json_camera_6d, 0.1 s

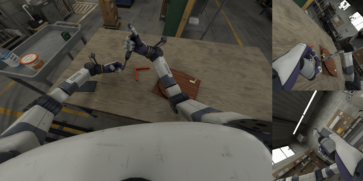R -52 -217 426, -58 47 -66, -63 -78 0, 0, tips 68 94 80, 22 36 66, 6 32 59, -11 29 56, -27 36 68. L -84 -144 636, 90 41 -16, -41 67 -62, 0, tips 18 -40 106, 19 -52 108, 6 -44 66, -10 -42 59, -22 -41 53. Base. Camera 607, 0 -50 -87
{"right": {"position": [-0.052, -0.217, 0.426], "rotation": [0.511, -0.418, -0.751, -0.631, -0.776, 0.002], "gripper": 0.000, "thumb": [0.068, 0.094, 0.080], "index": [0.022, 0.036, 0.066], "middle": [0.006, 0.032, 0.059], "ring": [-0.011, 0.029, 0.056], "little": [-0.027, 0.036, 0.068]}, "left": {"position": [-0.084, -0.144, 0.636], "rotation": [0.141, -0.621, -0.771, -0.414, 0.670, -0.616], "gripper": 0.000, "thumb": [0.018, -0.040, 0.106], "index": [0.019, -0.052, 0.108], "middle": [0.006, -0.044, 0.066], "ring": [-0.010, -0.042, 0.059], "little": [-0.022, -0.041, 0.053]}, "base": [0.000, 0.000, 0.000]}

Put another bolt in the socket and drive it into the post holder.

{"right": {"position": [-0.052, -0.217, 0.425], "rotation": [0.510, -0.415, -0.753, -0.632, -0.775, -0.001], "gripper": 0.000, "thumb": [0.064, 0.096, 0.080], "index": [0.022, 0.037, 0.063], "middle": [0.005, 0.036, 0.056], "ring": [-0.011, 0.031, 0.052], "little": [-0.027, 0.037, 0.065]}, "left": {"position": [-0.083, -0.145, 0.634], "rotation": [0.141, -0.621, -0.771, -0.413, 0.671, -0.616], "gripper": 0.000, "thumb": [0.018, -0.042, 0.105], "index": [0.019, -0.050, 0.107], "middle": [0.006, -0.044, 0.066], "ring": [-0.010, -0.041, 0.059], "little": [-0.021, -0.040, 0.054]}, "base": [0.000, 0.000, 0.000]}
